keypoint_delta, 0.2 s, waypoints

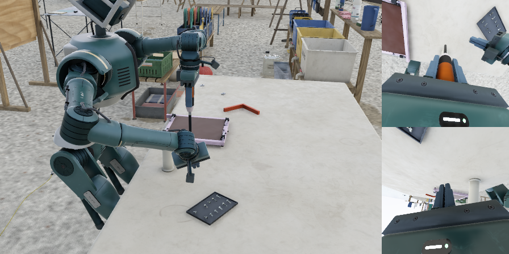R 20 645 1134, 17 72 68, -94 31 -9, 2. L 1 465 1259, 1 100 0, -17 0 -99, 30. Base. Camera 738, 0 41 91, 100 -1 0

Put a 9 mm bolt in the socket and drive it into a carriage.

R485518531505461529513456536 L499500500506499530496499470 B500500500
